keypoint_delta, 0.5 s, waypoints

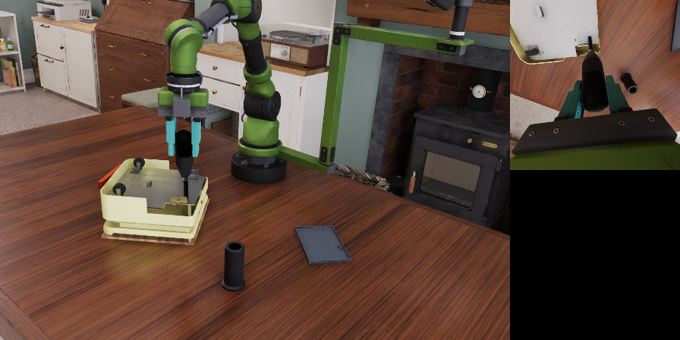R -128 367 936, 0 100 -5, 100 0 2, 37. Camera 1362, 2 40 92, 100 -5 0

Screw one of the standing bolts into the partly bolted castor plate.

R495493498550501500475498503
